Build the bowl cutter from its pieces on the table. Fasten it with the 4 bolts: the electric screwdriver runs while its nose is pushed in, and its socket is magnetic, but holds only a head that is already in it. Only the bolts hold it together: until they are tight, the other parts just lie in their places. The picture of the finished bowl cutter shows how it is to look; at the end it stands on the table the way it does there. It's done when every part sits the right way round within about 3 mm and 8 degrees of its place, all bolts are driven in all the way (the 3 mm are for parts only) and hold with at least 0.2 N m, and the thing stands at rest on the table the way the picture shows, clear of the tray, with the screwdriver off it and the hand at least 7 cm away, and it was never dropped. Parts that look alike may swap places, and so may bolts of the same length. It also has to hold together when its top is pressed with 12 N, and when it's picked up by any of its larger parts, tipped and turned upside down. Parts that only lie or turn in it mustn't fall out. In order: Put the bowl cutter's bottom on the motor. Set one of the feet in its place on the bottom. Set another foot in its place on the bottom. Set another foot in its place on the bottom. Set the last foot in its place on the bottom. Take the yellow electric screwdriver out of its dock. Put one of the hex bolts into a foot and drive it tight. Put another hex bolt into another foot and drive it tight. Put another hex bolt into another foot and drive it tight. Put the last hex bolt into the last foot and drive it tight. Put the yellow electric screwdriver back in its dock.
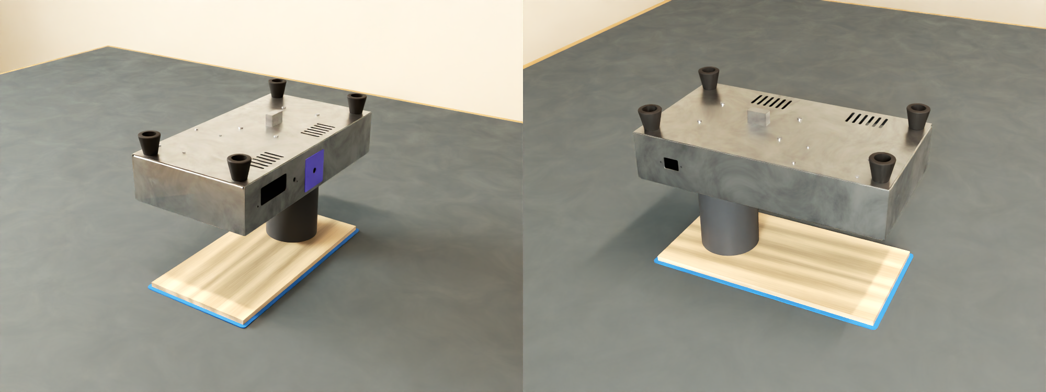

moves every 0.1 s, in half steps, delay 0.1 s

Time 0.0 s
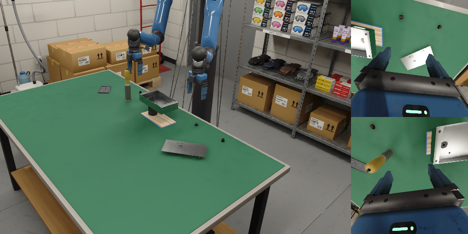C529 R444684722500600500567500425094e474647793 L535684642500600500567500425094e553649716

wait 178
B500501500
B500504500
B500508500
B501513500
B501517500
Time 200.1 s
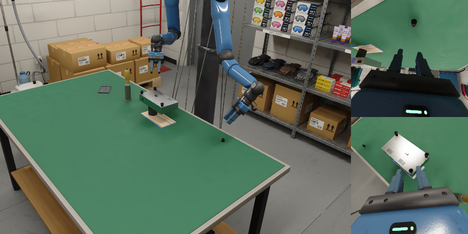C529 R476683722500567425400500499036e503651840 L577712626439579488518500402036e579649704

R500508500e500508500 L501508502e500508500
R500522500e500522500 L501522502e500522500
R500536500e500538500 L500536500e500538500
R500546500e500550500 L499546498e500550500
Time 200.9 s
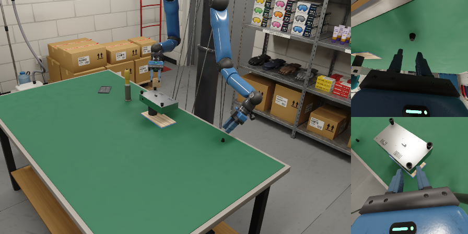C529 R476698721501567426400500499036e503663840 L577726626440579488519500402036e579661704

R501526502e500546500 L500526500e498546501
L500512500
hold
R500500500
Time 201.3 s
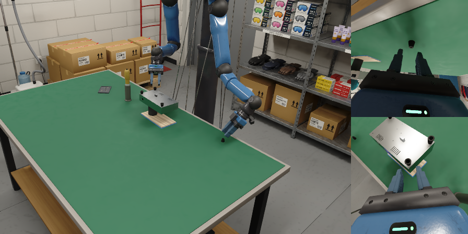C529 R476704722500567425400500499036e503671840 L577732626440579488519500402036e579670704

hold
hold
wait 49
L500502500
L499508498
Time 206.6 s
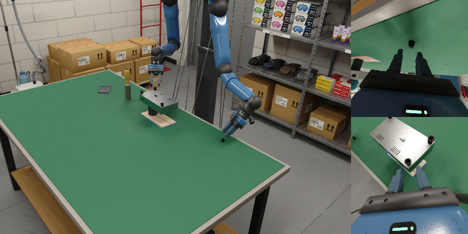C529 R476704722500567425400500499036e503671840 L577733626440579488519500402036e579669704

L497516497499502498500
L497524497
L495526498
L495524498
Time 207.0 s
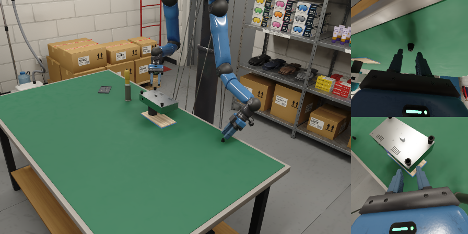C529 R476704722500567425400500499036e503671840 L576735626440579489518499402036e580669702

L494520500
L496514500
L498508501
L498504501
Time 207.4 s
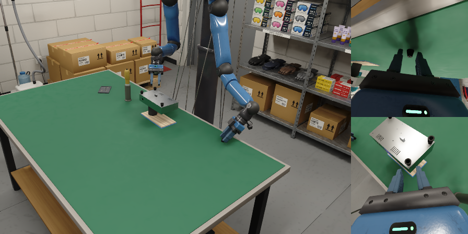C529 R476704722500567425400500499036e503671840 L575741625440579489517499402036e580668701

hold
hold
L502498499502500499497
hold
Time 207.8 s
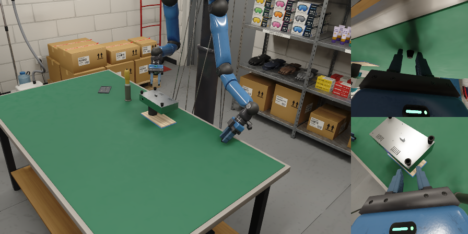C529 R476704722500567425400500499036e503671840 L575741625440579489518499402036e580668701

L500500500
hold
L500498500500500500497
L500498500500500500497
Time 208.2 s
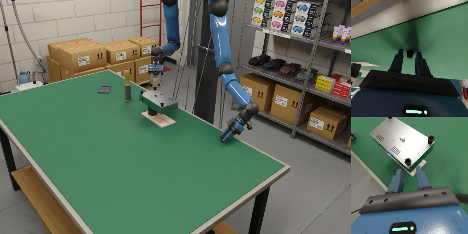C529 R476704722500567425400500499036e503671840 L575742625440580490518500402033e580668701

L500500500498500501497
L500500500498500501497
L500500500500500500497
L500500500500500500497
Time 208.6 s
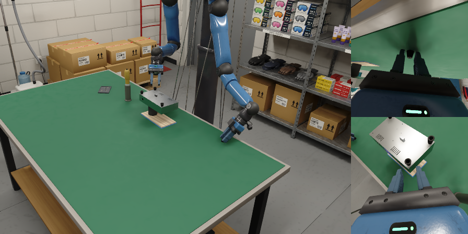C529 R476704722500567425400500499036e503671840 L575741625440579489518500402027e580668701

L500498500500500500497
L501498502500500500497
L501500502500500500497
L500500500500500500497
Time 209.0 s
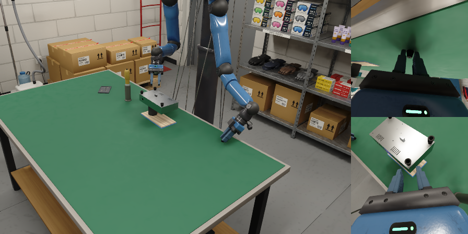C529 R476704722500567425400500499036e503671840 L575741625440579489517500402021e580668701

L500500500500500500497
L500500500500500500497
L500500500500500500497
L500500500500500500497
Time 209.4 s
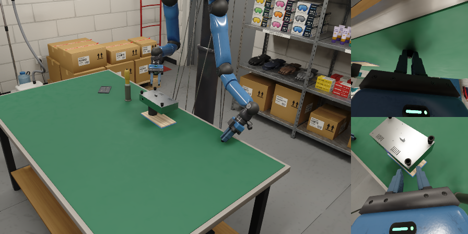C529 R476704722500567425400500499036e503671840 L575741625440579489517500402016e580668701

L500500500500500500497
L500500500500500500497
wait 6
L500494500501500497500
L500488500501500493500
L499486498504500479500
L498488501507500463500
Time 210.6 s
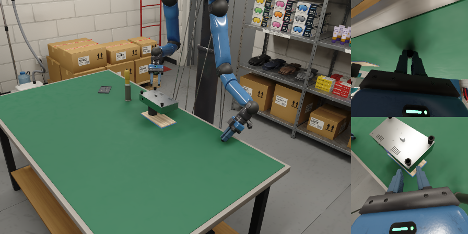C529 R476704722500567425400500499036e503671840 L575740625441580489518500402016e579669702

L498490501510500449500
L498494501511500435500
L500496500512500428500
L500498500513500426500
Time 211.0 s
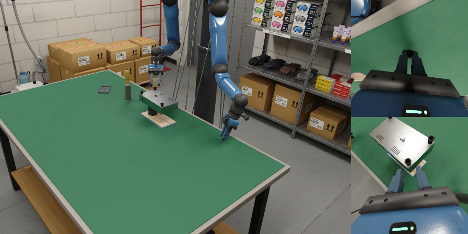C529 R476704722500567425400500499036e503671840 L575738625477597496518500402016e572671705

L499500498512500426497
L500504500512500428500
L502506499511500435500
L502506499509500442500
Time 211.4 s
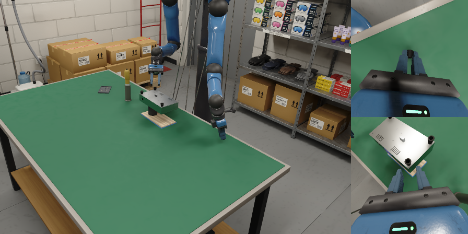C529 R476704722500567425400500499036e503671840 L575738625532594506518500402015e563669700

L500506500508500456500
L500506500504502473500
L503508501503502486500
L501510502500500496520
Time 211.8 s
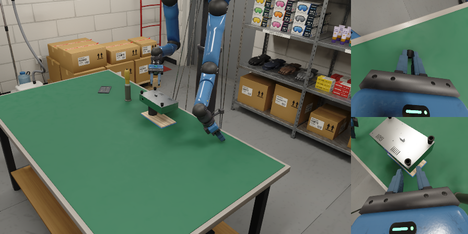C529 R476704721500567425400500499036e503671840 L575740625562578511518500402015e555664691

L500508500
hold
L500500500
hold
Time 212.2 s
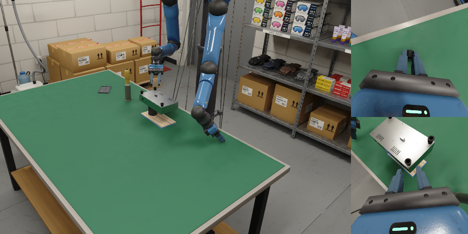C529 R476704722500567425400500499036e503671840 L575741625564576511518500402022e555663689

hold
hold
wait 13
L500498500499500503500
L497492499493498516500
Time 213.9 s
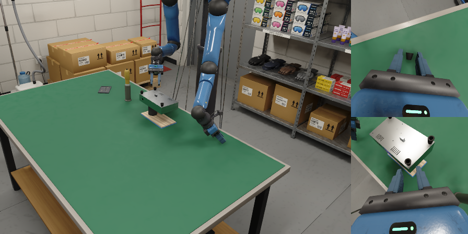C529 R476704722500567425400500499036e503671840 L575741625564576511518500402035e555663689

L495488498487496531500
L497484499485496549500
L501480502488498563500
L503482503493500568500
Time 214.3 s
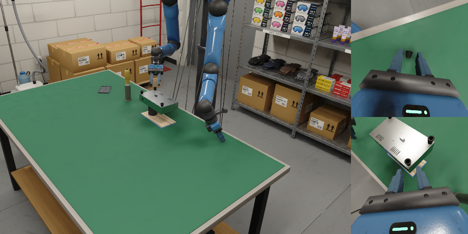C529 R476704721500567425400500499036e503671840 L574739625544590506520496402035e560668698

L504486500495504569500
L508488499493506569500
L510486498493504568500
L512488502491502558500
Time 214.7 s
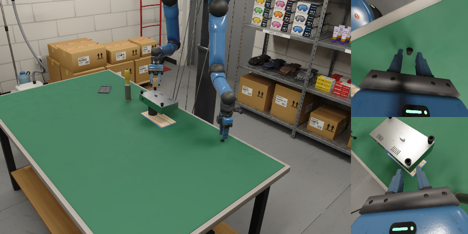C529 R476704722500567425400500499036e503671840 L575735625492600499519501402035e569671704

L513490501489502548500
L512492504491500536500
L510494503494498524500
L505498502498500512500
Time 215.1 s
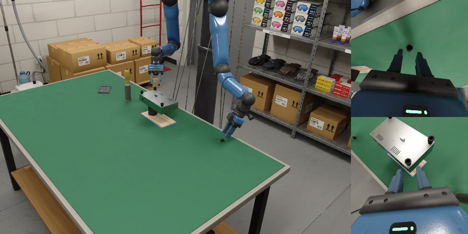C529 R476704722500567425400500499036e503671840 L578733626456590492517500402035e576670704

L502500499500500504500
hold
hold
hold
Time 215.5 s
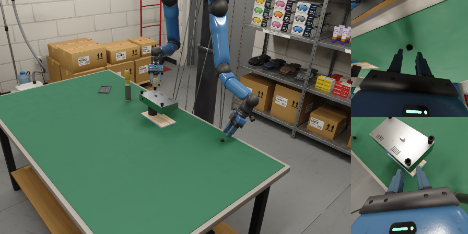C529 R476704722500567425400500499036e503671840 L579733626451587491518500402035e578670704

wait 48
L498500501
L496506500500502500500
L491514499
L487522501500502500500
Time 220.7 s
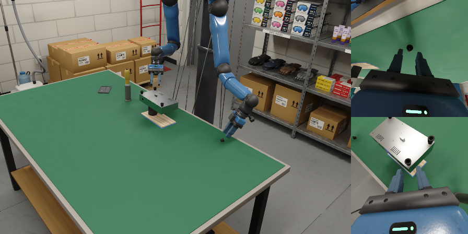C529 R476704722500567425400500499036e503671840 L578734626451587492517500401035e577670704

L487526501
L488524498
L491520499
L496514500
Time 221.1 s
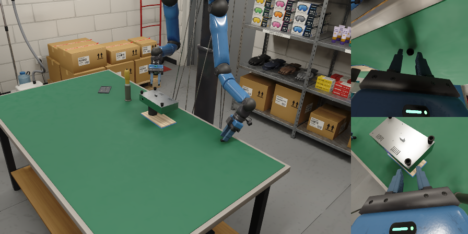C529 R476704722500567425400500499036e503671840 L575740625451587492516500401035e577669703

L497510499
hold
hold
L500500500499502498464
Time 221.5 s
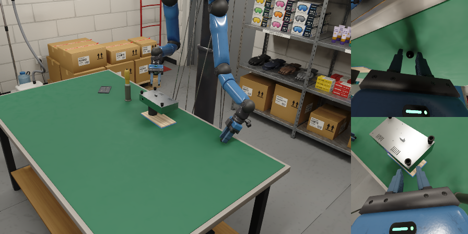C529 R476704722500567425400500499036e503671840 L575742625451587492516500401035e577669702

hold
L500498500500500500500
hold
hold
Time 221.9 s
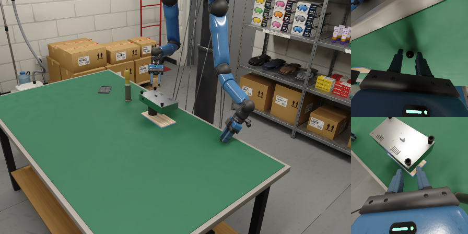C529 R476704722500567425400500499036e503671840 L575742625452587492516500401033e577669702

hold
hold
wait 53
L500494500495500498500
L501474497484504491500
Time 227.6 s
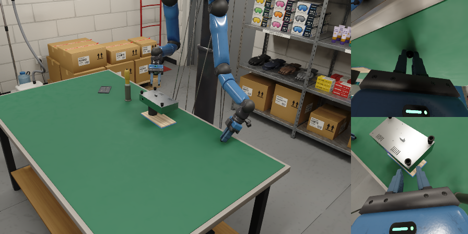C529 R476704722500567425400500499036e503671840 L575742625451587492516500401018e577669702

L495454498471510481500
L476436499462520474500
L454430499460528469500
L432442501462536465500
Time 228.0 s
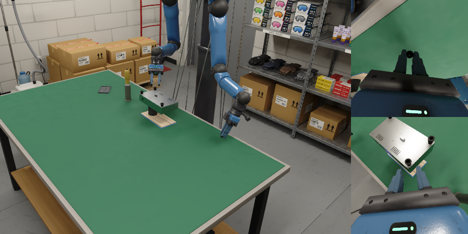C529 R476704721500567425400500499036e503671840 L573732625462590478506479402018e572673714

L415454504467542466500
L412458507470544467500
L415458514470544467500
L421458527470546467500
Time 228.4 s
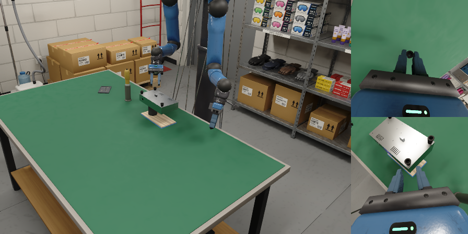C529 R476704722500567425400500499036e503671840 L558722625476591465474459413018e566675726

L426458542470546467500
L434460556471546466500
L442462566471546466500
L449466572471548466500
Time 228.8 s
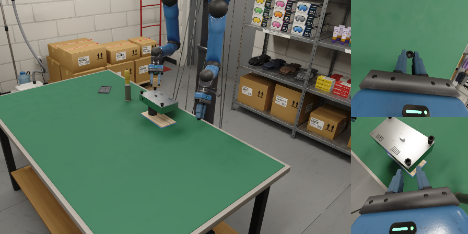C529 R476704722500567425400500499036e503671840 L539711634487585450431456443018e567675739

L453470577474550467500
L457472580475550469500
L460474583475550471500
L463476586478552472500
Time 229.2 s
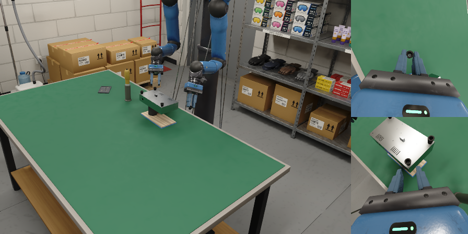C529 R476704722500567425400500499036e503671840 L528704651487577437406470483018e579672754

L464476588479554474500
L461476587478556478500
L460480583482554481500
L462492571488544487500
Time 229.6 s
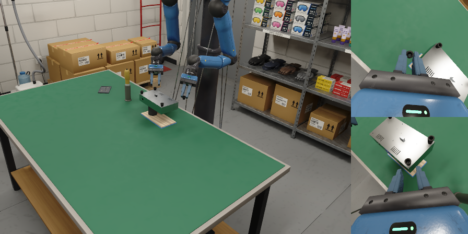C529 R476704722500567425400500499036e503671840 L519698670474569432404491527018e598666757

L467508552493530492500
L477522522497514497500
L486526501
hold
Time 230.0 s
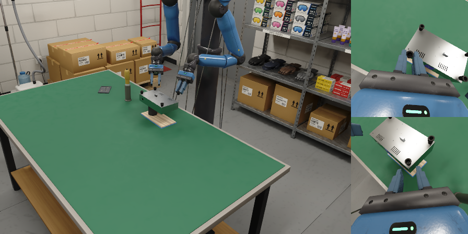C529 R476704722500567425400500499036e503671840 L512699681463566435413501549018e607664751

L500502500500500500500
hold
L500500500
hold
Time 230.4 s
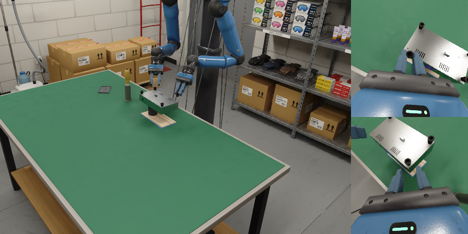C529 R476704722500567425400500499036e503671840 L511700681463566435413500549018e606664751

hold
hold
hold
hold
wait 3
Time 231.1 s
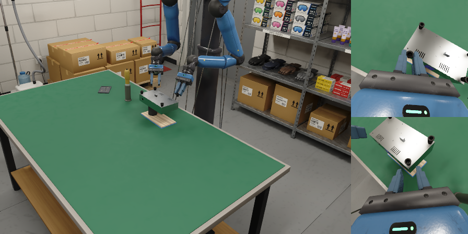C529 R476704722500567425400500499036e503671840 L511700681463566435413500549018e606664751

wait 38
L499500496
L496502491
L494506485
L492508480
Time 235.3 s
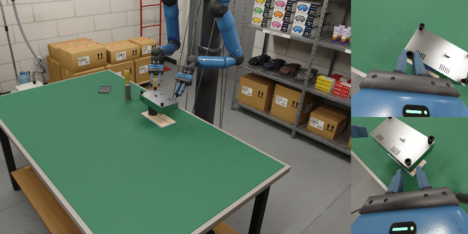C529 R476704722500567425400500499036e503671840 L511701680463566435413500549018e605665751

L492508475
L493506477
L494504485
L494502491
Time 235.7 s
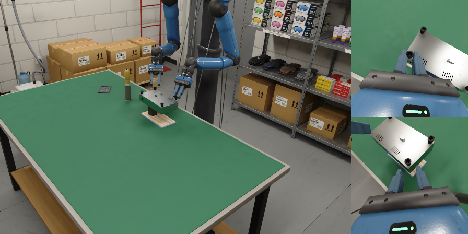C529 R476704722500567425400500499036e503671840 L509703675463566435413500549018e600666753

L497502493
hold
hold
hold
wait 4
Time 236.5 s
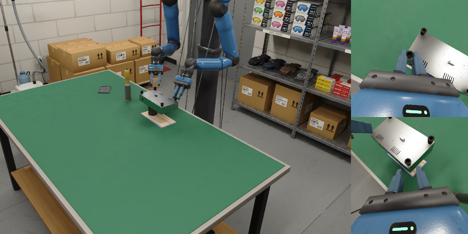C529 R476704722500567425400500499036e503671840 L508703673463566435413500549018e598667753

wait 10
L500502500
hold
L500502500
L500504500
hold
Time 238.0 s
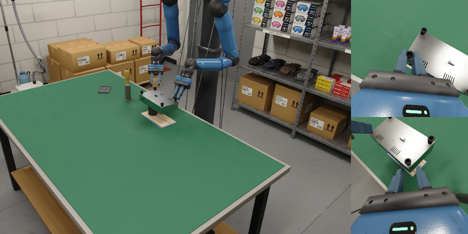C529 R476704722500567425400500499036e503671840 L508703673463566435413500549018e598667753

hold
L500502500
L501504502
hold
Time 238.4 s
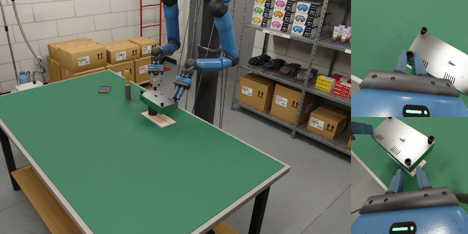C529 R476704722500567425400500499036e503671840 L508704673463566435413500549018e598667753

L500502500
hold
L500502500
L500502500
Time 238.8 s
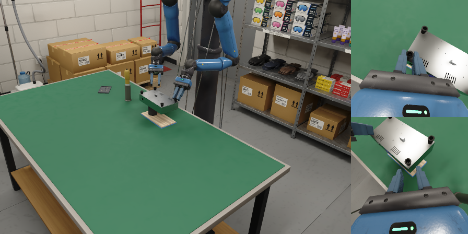C529 R476704722500567425400500499036e503671840 L508705674463566435413500549018e598667753

L500502500
L500502500
L500502500
L500502500
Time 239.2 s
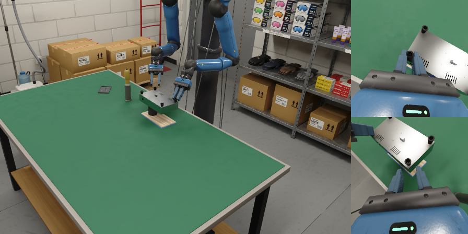C529 R476704722500567425400500499036e503671840 L508705674463566435413500549018e598667753

L500502500
L500502500
L500504500
hold
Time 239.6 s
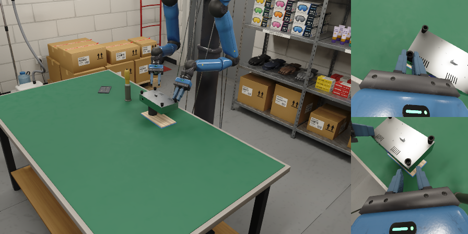C529 R476704722500567425400500499036e503671840 L508706674463566435413500549018e598667753

hold
hold
L500500500500500500500
hold
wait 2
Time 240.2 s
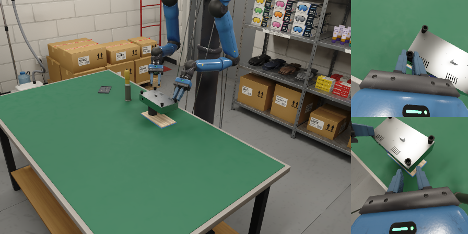C529 R476704722500567425400500499036e503671840 L508706674463566434413500549018e599667753

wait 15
L500500500500500500517
hold
hold
hold
hold
hold
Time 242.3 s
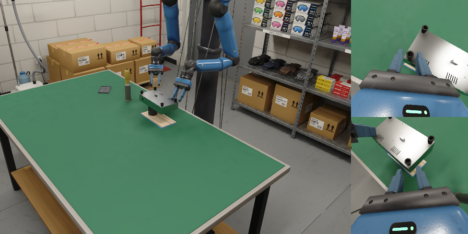C529 R476704722500567425400500499036e503671840 L508706674463566434413500549035e599667753

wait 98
R496500510501500502500 L501490502501498504500
R482498531503502507500 L503470507504496509500
R468496554507504512500 L505450513509492518500
R457492575511504517500 L507434519512486525500
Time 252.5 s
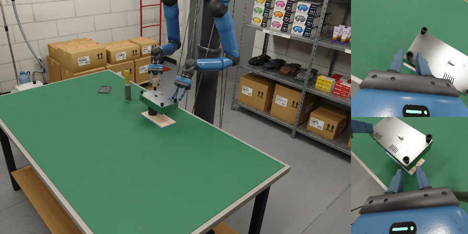C529 R474704725498567426400497500036e505670842 L509703674462566435412497548035e600666754

R446492586513504523473 L504430526518486529500
R438494587517506526500 L489436537523490532500
R432498583519504527500 L472448543528492532500
R425502577522502528500 L452462547533494530500
